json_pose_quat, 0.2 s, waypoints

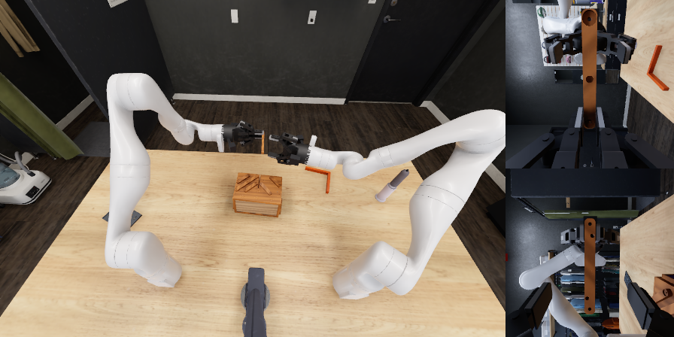R 476 -40 1046, 27 96 0, 0 1 -100, 85. L 547 19 1046, 0 -100 0, 0 0 -100, 13. Camera -83 4 1581, 64 4 -77, 6 -100 0
{"right": {"position": [0.476, -0.040, 1.046], "rotation": [0.702, -0.699, 0.096, -0.094], "gripper": 0.085}, "left": {"position": [0.547, 0.019, 1.046], "rotation": [0.000, -0.002, 0.706, -0.708], "gripper": 0.013}}

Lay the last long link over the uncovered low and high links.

{"right": {"position": [0.474, -0.036, 1.046], "rotation": [0.698, -0.695, 0.123, -0.122]}, "left": {"rotation": [0.001, -0.002, 0.706, -0.708], "gripper": 0.000}}
